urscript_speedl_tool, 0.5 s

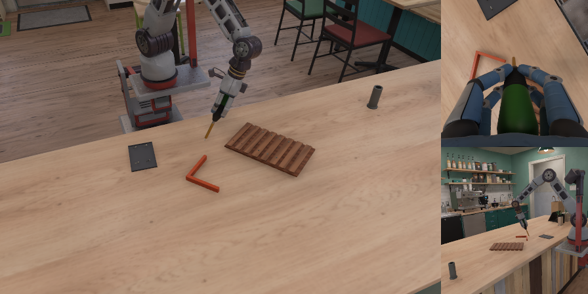R -7 742 1050, -37 93 -7, 15 14 98, 7, tips 20 -10 145, 18 13 146, -18 13 145, -18 -12 145. Base. Camera 928, 0 66 75, 100 0 0

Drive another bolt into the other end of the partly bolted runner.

speedl(in_tool([-0.133, 0.008, -0.059, -0.26, -0.50, 0.32]), a=5)
rq_move(255)
set_thumb([0.000, 0.000, 0.000])
set_index([0.000, 0.000, 0.000])
set_middle([0.000, 0.000, 0.000])
set_ring([0.000, 0.000, 0.000])
set_base([0.000, 0.000, 0.000])
